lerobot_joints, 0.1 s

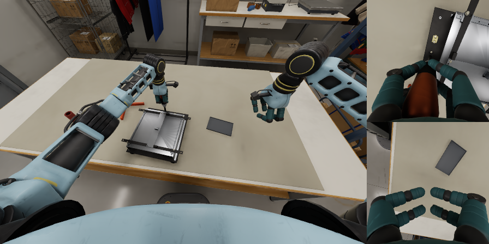R joints 68 69 -57 115 88 -104 33, 423 -303 250, 0 0 -100, 99 17 0, 8, tips 19 -12 109, 19 12 109, -19 12 109, -19 -12 109. L joints 65 9 -50 53 47 -95 32, 613 111 140, 8 -1 -100, -100 -1 -8, 2, tips 22 8 127, 19 -11 129, -19 -1 128, -19 9 131. Torso joints 702. Base. Head 0 55. Camera 125 -2 631, 57 0 -82, 0 -100 0
{"right_j1.pos": 68.0, "right_j2.pos": 69.3, "right_j3.pos": -57.4, "right_j4.pos": 114.9, "right_j5.pos": 88.0, "right_j6.pos": -103.6, "right_j7.pos": 33.4, "right_grip.pos": 7, "right_thumb_x.pos": 18.6, "right_thumb_y.pos": -12.1, "right_thumb_z.pos": 109.2, "right_index_x.pos": 18.6, "right_index_y.pos": 11.7, "right_index_z.pos": 108.9, "right_middle_x.pos": -18.6, "right_middle_y.pos": 11.8, "right_middle_z.pos": 109.2, "right_ring_x.pos": -18.6, "right_ring_y.pos": -11.9, "right_ring_z.pos": 109.1, "left_j1.pos": 64.7, "left_j2.pos": 8.8, "left_j3.pos": -50.4, "left_j4.pos": 53.0, "left_j5.pos": 47.2, "left_j6.pos": -95.0, "left_j7.pos": 31.6, "left_grip.pos": 2, "left_thumb_x.pos": 21.9, "left_thumb_y.pos": 7.7, "left_thumb_z.pos": 127.3, "left_index_x.pos": 18.6, "left_index_y.pos": -10.7, "left_index_z.pos": 129.2, "left_middle_x.pos": -18.6, "left_middle_y.pos": -0.7, "left_middle_z.pos": 127.8, "left_ring_x.pos": -18.6, "left_ring_y.pos": 8.6, "left_ring_z.pos": 130.8, "t1.pos": 702.2, "forward.pos": 0.0, "left.pos": 0.0, "turn_left.pos": 0.0, "pan.pos": 0.0, "tilt.pos": 55.1}

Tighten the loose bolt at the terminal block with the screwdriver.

{"right_j1.pos": 68.0, "right_j2.pos": 69.2, "right_j3.pos": -57.5, "right_j4.pos": 114.8, "right_j5.pos": 88.0, "right_j6.pos": -103.6, "right_j7.pos": 33.4, "right_grip.pos": 7, "right_thumb_x.pos": 18.6, "right_thumb_y.pos": -12.0, "right_thumb_z.pos": 109.6, "right_index_x.pos": 18.6, "right_index_y.pos": 12.2, "right_index_z.pos": 109.8, "right_middle_x.pos": -18.6, "right_middle_y.pos": 12.1, "right_middle_z.pos": 109.5, "right_ring_x.pos": -18.6, "right_ring_y.pos": -11.6, "right_ring_z.pos": 109.5, "left_j1.pos": 64.7, "left_j2.pos": 9.1, "left_j3.pos": -50.2, "left_j4.pos": 53.9, "left_j5.pos": 47.5, "left_j6.pos": -95.8, "left_j7.pos": 31.6, "left_grip.pos": 0, "left_thumb_x.pos": 18.6, "left_thumb_y.pos": -5.1, "left_thumb_z.pos": 119.7, "left_index_x.pos": 18.6, "left_index_y.pos": 15.7, "left_index_z.pos": 113.2, "left_middle_x.pos": -18.6, "left_middle_y.pos": 23.7, "left_middle_z.pos": 110.3, "left_ring_x.pos": -18.6, "left_ring_y.pos": -24.4, "left_ring_z.pos": 108.7, "t1.pos": 702.0, "forward.pos": 0.0, "left.pos": -0.1, "turn_left.pos": 0.0, "pan.pos": -0.1, "tilt.pos": 55.1}
